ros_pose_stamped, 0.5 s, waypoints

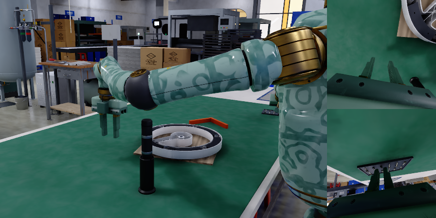R 504 -660 29, 33 -62 -71, 89 46 0, 12. L 612 340 97, -1 1 -100, -93 -36 1, 38. Base. Camera -174 830 417, 71 -66 -25, -68 -73 1
right_pose: {position: {x: 0.5041, y: -0.6597, z: 0.0287}, orientation: {x: 0.480, y: 0.791, z: -0.197, w: 0.325}}
right_gripper: {position: 0.0122}
left_pose: {position: {x: 0.6121, y: 0.3405, z: 0.0971}, orientation: {x: 0.824, y: -0.566, z: -0.006, w: 0.000}}
left_gripper: {position: 0.0377}
base: {forward: 0.0000, left: 0.0000, turn_left: 0.000}

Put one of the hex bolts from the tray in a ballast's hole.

right_pose: {position: {x: 0.5093, y: -0.6661, z: 0.0179}, orientation: {x: 0.483, y: 0.789, z: -0.199, w: 0.324}}
left_pose: {position: {x: 0.6122, y: 0.3406, z: 0.0969}, orientation: {x: 0.824, y: -0.566, z: -0.006, w: 0.000}}
